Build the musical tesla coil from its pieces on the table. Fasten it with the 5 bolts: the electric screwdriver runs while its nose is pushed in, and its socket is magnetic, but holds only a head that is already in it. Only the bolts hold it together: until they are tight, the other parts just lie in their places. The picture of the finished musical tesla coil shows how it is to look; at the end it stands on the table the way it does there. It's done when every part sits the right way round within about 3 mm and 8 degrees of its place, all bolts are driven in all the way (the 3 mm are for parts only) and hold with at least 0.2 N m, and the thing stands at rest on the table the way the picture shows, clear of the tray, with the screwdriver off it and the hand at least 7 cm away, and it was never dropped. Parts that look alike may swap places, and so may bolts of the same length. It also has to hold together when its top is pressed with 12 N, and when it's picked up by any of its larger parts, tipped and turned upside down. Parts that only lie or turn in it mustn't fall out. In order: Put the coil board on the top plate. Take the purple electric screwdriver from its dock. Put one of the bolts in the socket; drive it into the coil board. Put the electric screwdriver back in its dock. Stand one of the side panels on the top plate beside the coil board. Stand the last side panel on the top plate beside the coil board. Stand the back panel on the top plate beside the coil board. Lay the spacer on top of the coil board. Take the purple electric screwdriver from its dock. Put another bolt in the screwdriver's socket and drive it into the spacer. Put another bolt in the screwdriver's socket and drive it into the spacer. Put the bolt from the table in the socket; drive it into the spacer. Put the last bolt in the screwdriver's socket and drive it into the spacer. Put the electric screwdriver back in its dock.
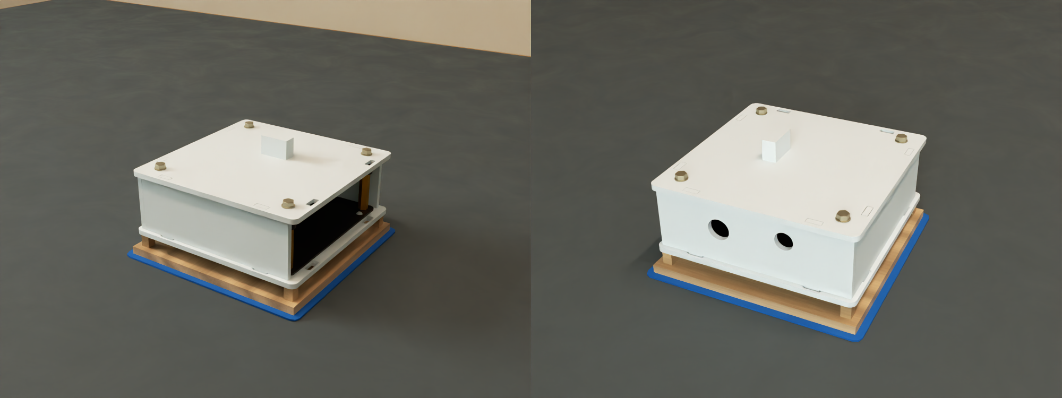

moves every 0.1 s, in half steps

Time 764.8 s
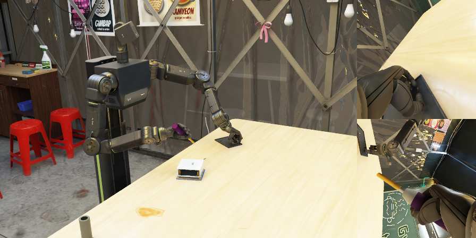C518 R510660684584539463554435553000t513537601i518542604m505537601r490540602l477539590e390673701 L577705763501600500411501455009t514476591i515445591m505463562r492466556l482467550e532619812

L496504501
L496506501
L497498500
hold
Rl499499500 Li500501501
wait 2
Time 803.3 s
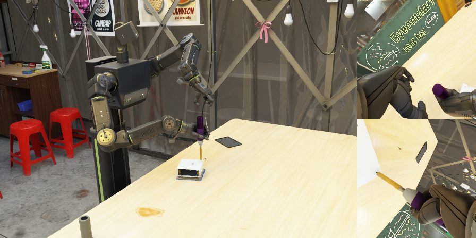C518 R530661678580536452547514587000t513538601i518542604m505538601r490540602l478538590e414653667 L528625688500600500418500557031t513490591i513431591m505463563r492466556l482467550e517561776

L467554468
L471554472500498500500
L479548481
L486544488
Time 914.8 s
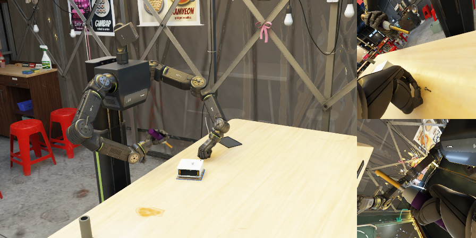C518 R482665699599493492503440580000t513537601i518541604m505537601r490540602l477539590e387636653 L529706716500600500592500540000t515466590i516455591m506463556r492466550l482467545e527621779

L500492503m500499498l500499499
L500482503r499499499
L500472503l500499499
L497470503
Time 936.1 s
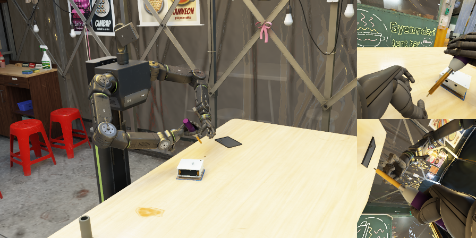C518 R523659701598510481522449583000t513538601i518541604m505538601r490539602l478538590e412642656 L530678726458571443422504563028t512488592i513432592m506463561r492466552l482467549e527619835

R469474464461490523500e465434456 L462390451528522468500
R467472465461490523500 L461390449529522470500r500500502l500500501
R469472466460490524500l498499500 L459392448529522470500
R469472466458490523500 L458392449528522468500
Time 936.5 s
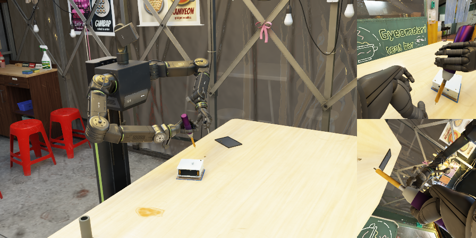C518 R518655695597518483522471593000t513538601i518541604m505538601r490539602l478538590e406632650 L524661719465584459431507572030t512490591i513431591m506463562r492466555l482467550e533600824

R471470466458490523500 L459390451528522468500
R473470465458490523500e477438478 L459388451528522468500
R473470465460490524500e484436480 L459390448528522468500
R476480468462492521500 L459392445528522468500
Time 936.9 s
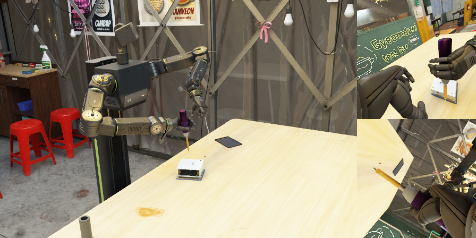C518 R514652689595526483518496598000t513538601i518541604m505538601r490539602l477539590e401623646 L519644711477594476441506580030t512490591i513431591m506463562r492466555l482467550e533581810

R478492477468492519500 L458394446528522468500e455386411
R484508485477494513500e494484497 L461394449526520470500
R489524491 L462400453525520471500
R493532498494498505500 L467414462522516477500
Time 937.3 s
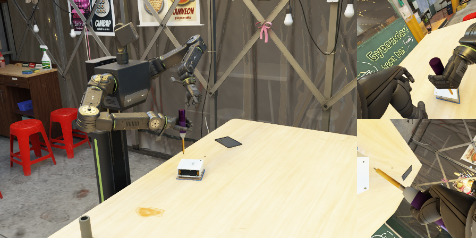C518 R511652686594531482515511598000t513538601i518541604m505538601r490539602l477539590e400619645 L514630704490599490450504587030t512490591i513431591m506463562r492466555l482467550e525564797

R497530500 L474434472516514482500
R498520504 L482456484
L490476493504504493500
Rl499498499
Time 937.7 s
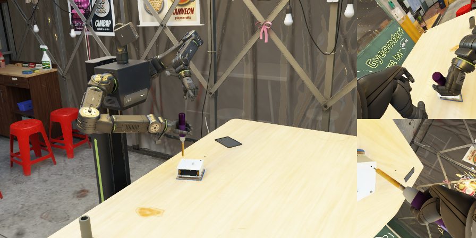C518 R511657685593532483514513598000t513538601i518541604m505538601r490539602l477539590e400620645 L510620699500600500457500590030t512490591i513431591m506463562r492466555l482467550e521558792

R498500504
hold
hold
Rl499499500
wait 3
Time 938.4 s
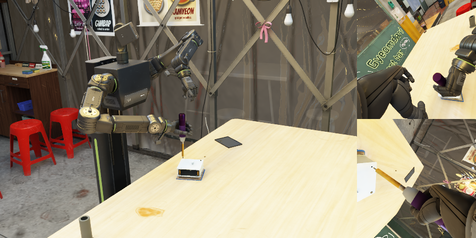C518 R511657685593532482514513598000t513538601i518541604m505538601r490539602l477539590e400620645 L510619699501600500457500590030t512490591i513431591m506463562r492466555l482467550e520558791

hold
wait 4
R500498503
R501500504
R501502504
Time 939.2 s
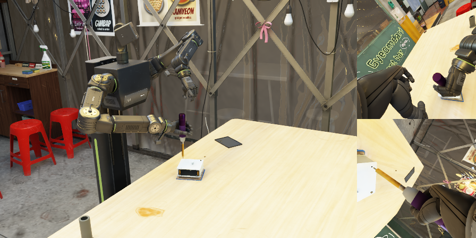C518 R511657685593532483514512598000t513538601i518541604m505538601r490539602l477539590e400621645 L510619699501600500457500590030t512490591i513431591m506463562r492466555l482467550e521558791

R500504503
R498504504
R497504503
R499504501
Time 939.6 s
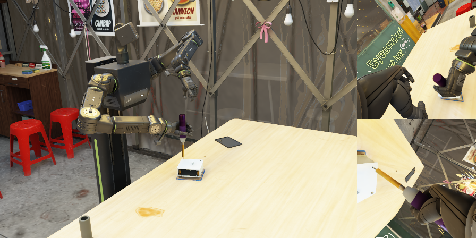C518 R511658685593532483514513598000t513538601i518541604m505538601r490539602l477539590e400621646 L510619699501600500457500590030t512490591i513431591m506463562r492466555l482467550e521558791

hold
R500500503
R500498506
hold
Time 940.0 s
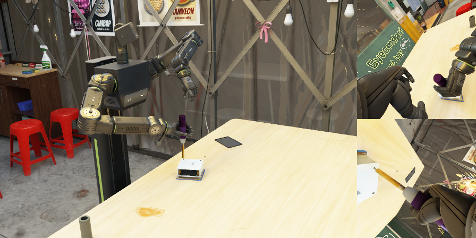C518 R511659685593532482514513598000t513538601i518541604m505538601r490539602l477539590e400621646 L510619699501600500457500590030t512490591i513431591m506463562r492466555l482467550e521558791

R497498506
R497496503
hold
R500496503
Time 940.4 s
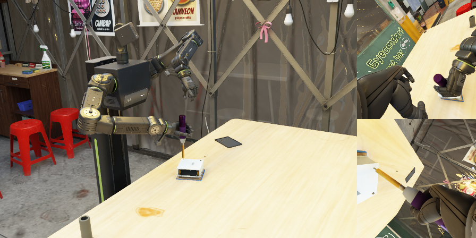C518 R511659685593532483514512598000t513538601i518541604m505538601r490539602l477539590e400621646 L510619699501600500457500590030t512490591i513431591m506463562r492466555l482467550e521558791

R503498503
R501498504
R500498506
R497498506
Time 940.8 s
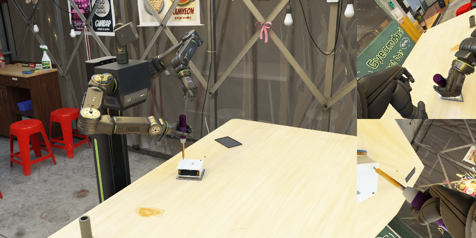C518 R511659685593532482514513598000t513538601i518541604m505538601r490539602l477539590e400621646 L510619699501600500457500590030t512490591i513431591m506463562r492466555l482467550e521558791

R494498505
R496498504
R497498503
R500498500
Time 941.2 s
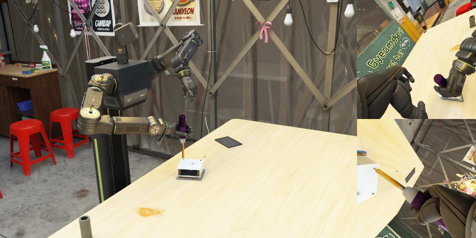C518 R511659685593532483514513598000t513538601i518541604m505538601r490539602l477539590e400621646 L510619699501600500457500590030t512490591i513431591m506463562r492466555l482467550e521558791

hold
R500498503
R500496506
R498496504
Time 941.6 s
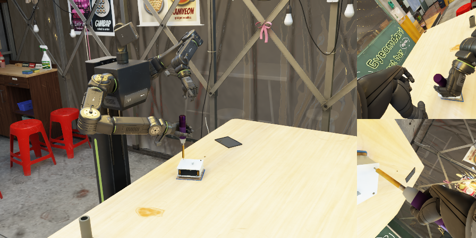C518 R511659685593532483514512598000t513538601i518541604m505538601r490539602l477539590e400622646 L510619699501600500457500590030t512490591i513431591m506463562r492466555l482467550e521558791

hold
R497498503
R498500504
hold
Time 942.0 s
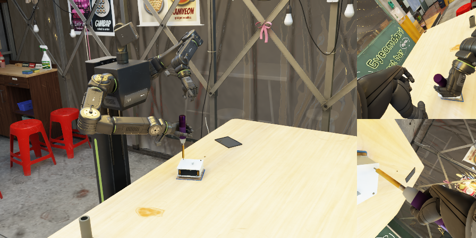C518 R511659685593532483514512598000t513538601i518541604m505538601r490539602l477539590e400621646 L510619699501600500457500590030t512490591i513431591m506463562r492466555l482467550e521558791

R498500504
R498502504
R497502503
R497502503
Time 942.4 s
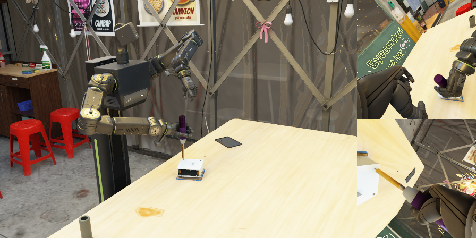C518 R511660685593532483514512598000t513538601i518541604m505538601r490539602l477539590e400622646 L510619699501600500457500590030t512490591i513431591m506463562r492466555l482467550e521558791

R497502503e504496499
R497502503
R498502504
R498502504
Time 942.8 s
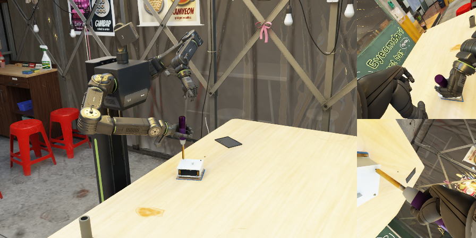C518 R511660685593532482514512598000t513538601i518541604m505538601r490539602l477539590e400621646 L510619699501600500457500590030t512490591i513431591m506463562r492466555l482467550e520558791

R498502504
R498502504
hold
hold
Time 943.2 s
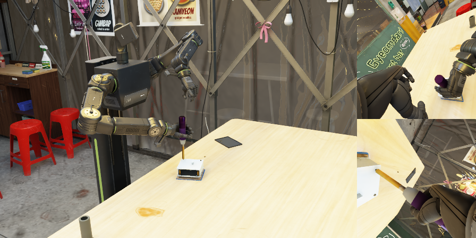C518 R511661686593532483514513598000t513538601i518541604m505538601r490539602l477539590e401622646 L510619699501600500457500590030t512490591i513431591m506463562r492466555l482467550e521558791

R500498503
hold
hold
hold
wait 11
